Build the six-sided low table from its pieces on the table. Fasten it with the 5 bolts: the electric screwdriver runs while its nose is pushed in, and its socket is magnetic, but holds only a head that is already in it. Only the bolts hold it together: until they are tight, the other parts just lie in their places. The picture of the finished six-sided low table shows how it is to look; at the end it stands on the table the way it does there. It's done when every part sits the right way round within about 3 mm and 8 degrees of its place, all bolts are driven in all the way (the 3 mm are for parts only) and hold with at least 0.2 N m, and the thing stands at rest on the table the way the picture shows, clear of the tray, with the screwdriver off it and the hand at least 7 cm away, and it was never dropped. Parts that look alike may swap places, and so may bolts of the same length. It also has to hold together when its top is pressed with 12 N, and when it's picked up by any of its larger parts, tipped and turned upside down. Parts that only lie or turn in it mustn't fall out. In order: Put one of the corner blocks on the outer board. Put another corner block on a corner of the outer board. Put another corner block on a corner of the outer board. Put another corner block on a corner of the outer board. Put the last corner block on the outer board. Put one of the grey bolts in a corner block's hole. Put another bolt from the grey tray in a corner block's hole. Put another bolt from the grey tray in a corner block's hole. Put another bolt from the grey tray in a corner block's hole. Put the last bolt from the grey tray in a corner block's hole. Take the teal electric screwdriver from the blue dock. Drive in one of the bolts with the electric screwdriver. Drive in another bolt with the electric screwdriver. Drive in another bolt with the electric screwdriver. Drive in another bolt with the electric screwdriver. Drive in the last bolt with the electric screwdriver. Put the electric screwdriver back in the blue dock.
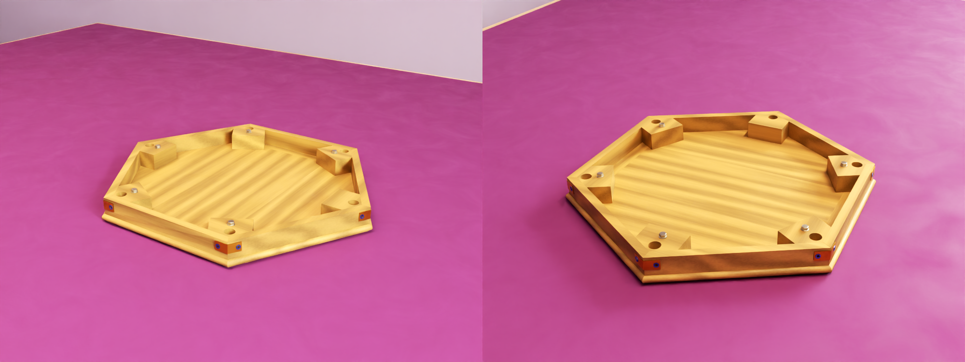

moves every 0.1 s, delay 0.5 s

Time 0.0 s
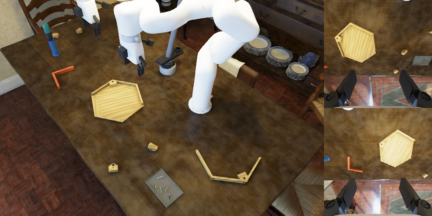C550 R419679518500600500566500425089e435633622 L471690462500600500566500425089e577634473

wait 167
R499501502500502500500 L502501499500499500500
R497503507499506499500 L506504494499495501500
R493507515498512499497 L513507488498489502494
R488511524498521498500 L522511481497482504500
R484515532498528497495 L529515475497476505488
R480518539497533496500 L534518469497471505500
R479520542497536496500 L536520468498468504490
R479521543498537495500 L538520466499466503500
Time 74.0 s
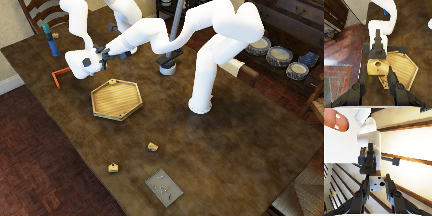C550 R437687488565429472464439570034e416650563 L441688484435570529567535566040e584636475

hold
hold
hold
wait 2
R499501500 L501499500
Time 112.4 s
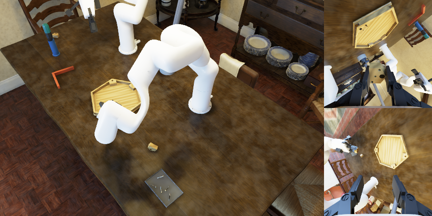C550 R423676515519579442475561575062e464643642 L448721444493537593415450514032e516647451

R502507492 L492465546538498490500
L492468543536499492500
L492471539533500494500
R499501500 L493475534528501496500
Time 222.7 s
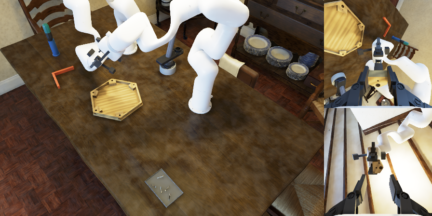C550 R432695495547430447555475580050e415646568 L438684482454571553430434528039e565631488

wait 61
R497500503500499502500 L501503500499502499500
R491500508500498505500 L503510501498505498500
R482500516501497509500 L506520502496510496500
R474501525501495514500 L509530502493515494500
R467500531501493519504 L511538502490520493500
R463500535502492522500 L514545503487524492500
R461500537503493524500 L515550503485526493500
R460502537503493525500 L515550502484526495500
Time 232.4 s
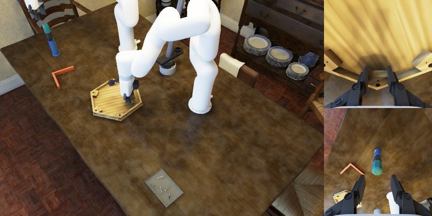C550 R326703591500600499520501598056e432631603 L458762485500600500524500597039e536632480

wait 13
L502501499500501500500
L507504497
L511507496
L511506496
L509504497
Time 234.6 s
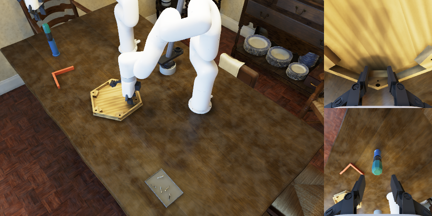C550 R326703591499600500520500598056e432631603 L462764484500600500525500597039e537632480

L502502500
L502503500
hold
hold
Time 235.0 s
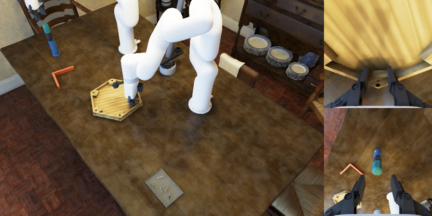C550 R326703591499600500520500598056e432631603 L464764483500600500525500597039e538632480

hold
hold
hold
hold
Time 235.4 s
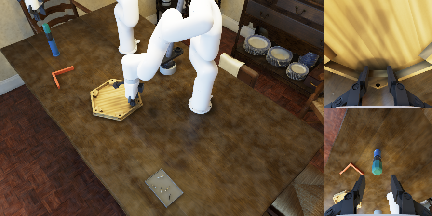C550 R326703591499600500520500598056e432631603 L464765483500600500525500597039e538632480

L501502500
L501503500
hold
L500502500
L500502500
L500502500
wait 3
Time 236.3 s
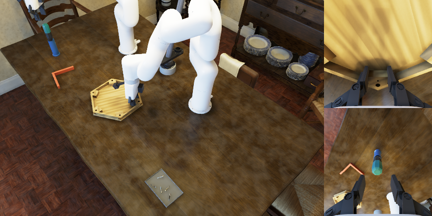C550 R326703591499600500520500598056e432631603 L464766483500600500525500597039e537632480

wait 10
L500502500500500500514
L500502500500500500508
hold
L500501500
hold
hold
hold
hold
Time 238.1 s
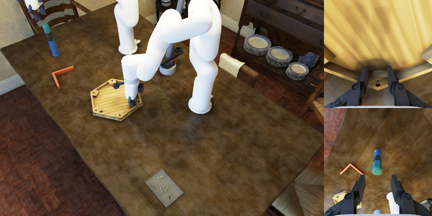C550 R326703591499600500520500598056e432631603 L464766483500600500525500597046e537632480

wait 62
L500495500
L499486500
L497473498500499500500
L497463493500496500505
L502465480498487500500
L509476464497477499510
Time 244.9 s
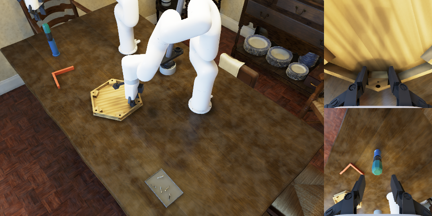C550 R326703591499600500520500598056e432631603 L464766483500600500525500597047e537632480

L515486453496470499500
L517491450495468499509
L517491451493469500500
L518492448492468500504
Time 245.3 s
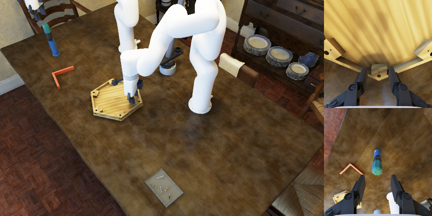C550 R326703591499600500520500598056e432631603 L464754481500600500520500598047e549630484

L517492449492469500500
L517494449492469500504
L517494447490468501500
L516497449489470502504
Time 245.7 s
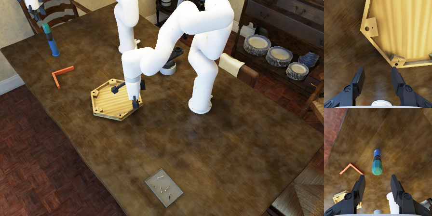C550 R326703591499600500520500598056e432631603 L470748462502600494478507597062e556630485

L517499447489469502500
L517501449489470502504
L517502449487471503500
L517504450487471503505
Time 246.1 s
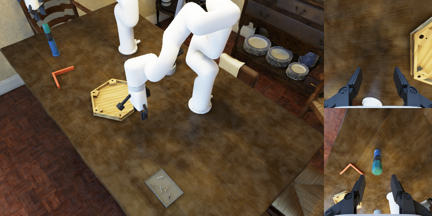C550 R326703591499600500520500598056e432631603 L477746442506599486441515579071e556630486

L518506448486470503500
L517507449486472503500
L517508450485473504500
L518509448484472504500
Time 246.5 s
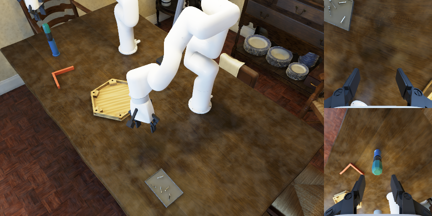C550 R326703591499600500520500598056e432631603 L485745421513596475412522543080e552630483

L517511450484473504500
L517512450483474503500
L515511453483477503500
L514511458484479503500
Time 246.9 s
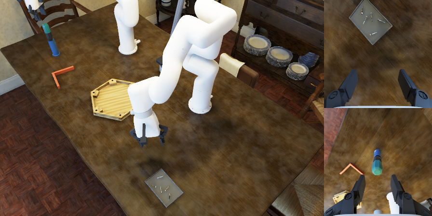C550 R326703591499600500520500598056e432631603 L493748397523590464403521493085e544631471

L509512470488486502500
L503516485494493501500
L499513496
L499506499499500500500
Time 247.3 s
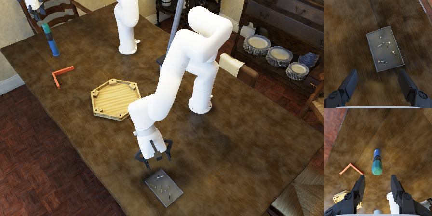C550 R326703591499600500520500598056e432631603 L500751378533584456411512456085e539634461

hold
hold
hold
hold
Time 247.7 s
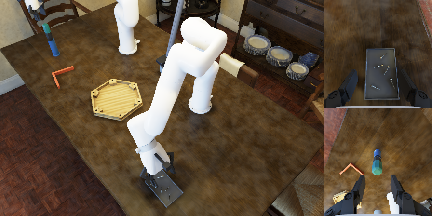C550 R326703591499600500520500598056e432631603 L505758365541577451423500436085e533640450

hold
hold
hold
hold
hold
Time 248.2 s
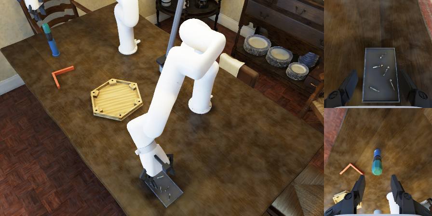C550 R326703591499600500520500598056e432631603 L505758365541577450423500436085e533640450

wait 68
L500500500502501501496
L500500499508505504500
L502500498514509507489
L503501497518512510500
L502501498519515513491
L501500497515515515500
R500500500 L502500496511515516489
L502500496506516518500
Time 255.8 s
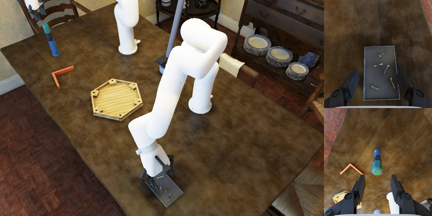C550 R326703591499600500520500598056e432631603 L505758365534583456419502442076e536639450

L503499494501516519487
L503500494494514517500
L504499493487513514488
L505500494483511510500
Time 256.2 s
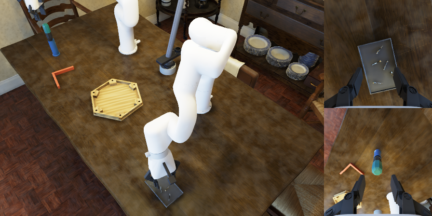C550 R326703591499600500520500598056e432631603 L505759364509596472408497460061e544638449

L503499495482508506493
L500500497483506503500
L501500497483505500497
L503499495481504497500
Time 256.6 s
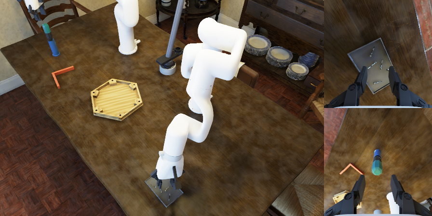C550 R326703591499600500520500598056e432631603 L507758361481592466405473482042e552637448

L504499495479503494500
L504499495477503491500
L504500496476502489500
L504500496475501486500
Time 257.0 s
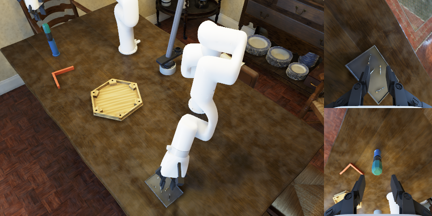C550 R326703591499600500520500598056e432631603 L508757359472581448406467499031e548639445

L503501496476500485500
L502506497482500488500
L502510499489500492500
hold
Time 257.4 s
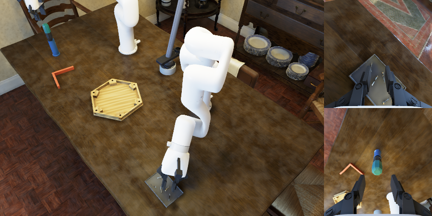C550 R326703591499600500520500598056e432631603 L509757357477564427403479512032e535645439

L499503500
hold
hold
hold
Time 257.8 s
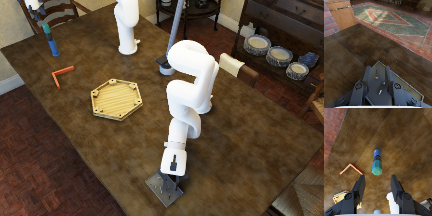C550 R326703591499600500520500598056e432631603 L511758356486547413401499516032e522657433

hold
hold
hold
hold
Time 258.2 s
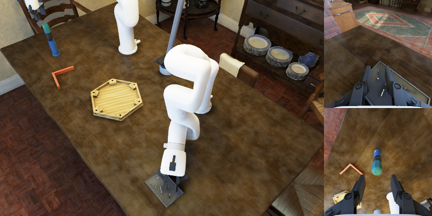C550 R326703591499600500520500598056e432631603 L511759356486546412401500516032e520659432

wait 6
L500500500499500500479
L500501500
L500504500
L500505499
L500506500
L500505500500501500500
L500505500
L501505499
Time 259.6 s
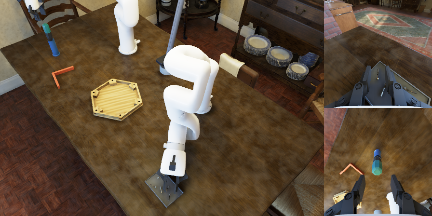C550 R326703591499600500520500598056e432631603 L511759356486545412401500516032e520660432

L500506500
L500505500
L500505500
L500505500
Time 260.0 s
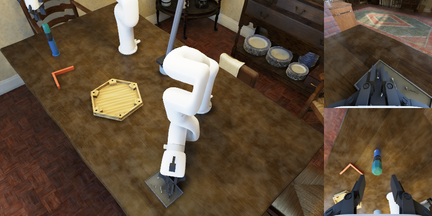C550 R326703591499600500520500598056e432631603 L511762356485545412401500516011e519662430

L500505500
L500504500
L500503500
L500503500
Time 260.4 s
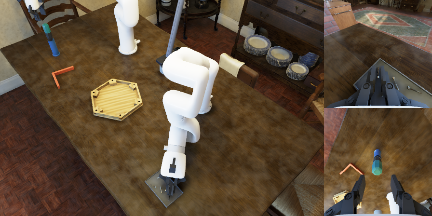C550 R326703591499600500520500598056e432631603 L511764355485545412401500517011e519664429

L500500500
hold
hold
hold
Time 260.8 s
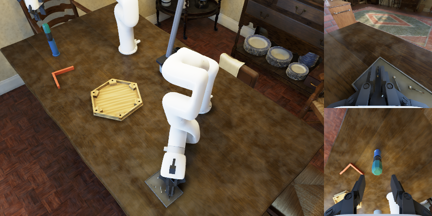C550 R326703591499600500520500598056e432631603 L511766355485545412401500517011e518666428

hold
hold
hold
hold
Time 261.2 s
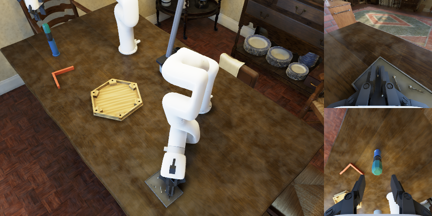C550 R326703591499600500520500598056e432631603 L511766356485545412401500517011e518666428

hold
hold
hold
hold
L500500500500500500495
L500500500500500500495
L500500500500500500495
L500500500500500500491
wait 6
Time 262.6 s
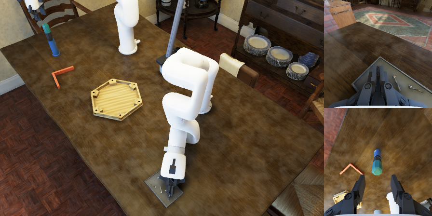C550 R326703591499600500520500598056e432631603 L511766356485545412401500517006e518666428

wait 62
L500493500
L499484500
L489478501502505497500
L475479503505512492500
L460482506507518487500
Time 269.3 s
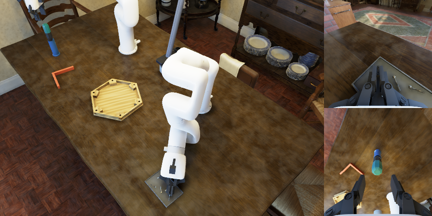C550 R326703591499600500520500598056e432631603 L511766356485545412401500517006e518666428

L452490510509522484500
L447492515509525483500
L448492519509526482500
L450491524509526482500
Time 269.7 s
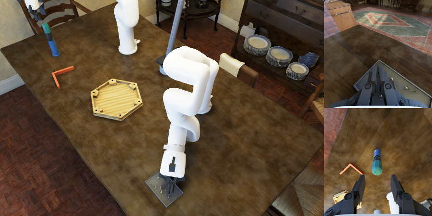C550 R326703591499600500520500598056e432631603 L508759356482547414402503522006e521657434

L451490527509526482500
L455490531508526482500
L457490535507526482500
L460490539507526483500
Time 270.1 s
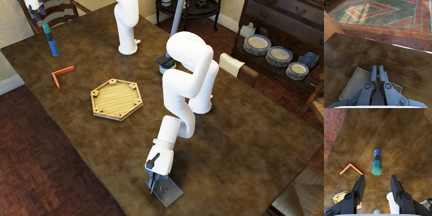C550 R326703591499600500520500598056e432631603 L487755360469562428417520552006e524646446

L465489541506525484500
L470489544504525485500
L471489548503525486500
L477491550502524486500
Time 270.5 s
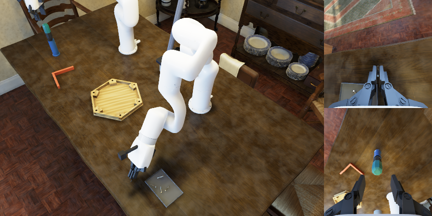C550 R326703591499600500520500598056e432631603 L467751372464578449450530581006e528638457

L481491550501523488500
L483492554500524489500
L487492552499523489500
L490493555498523490500
